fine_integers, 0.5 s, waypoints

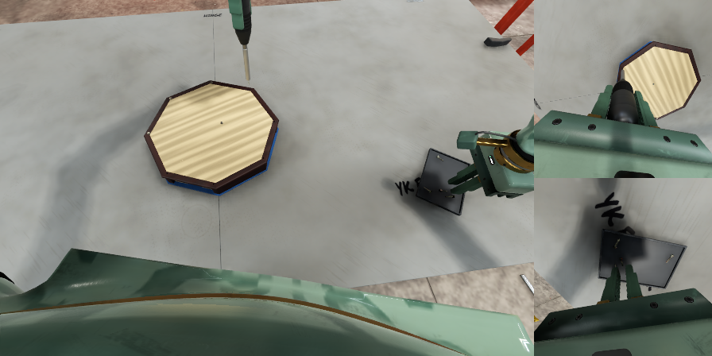R 422 -378 38, 0 1 -100, 100 5 0, 12. L 638 121 228, 0 -1 -100, -99 15 0, 36. Base. Camera 174 8 483, 43 6 -90, 14 -99 0
42249,-37774,3850,-21668,-22676,-151,1165,63827,12117,22761,20406,-23762,62,3647,0,0,0

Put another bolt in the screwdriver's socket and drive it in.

42300,-37654,3860,-21674,-22680,-138,1165,64025,12144,22361,20442,-23805,72,1449,0,-26,-4
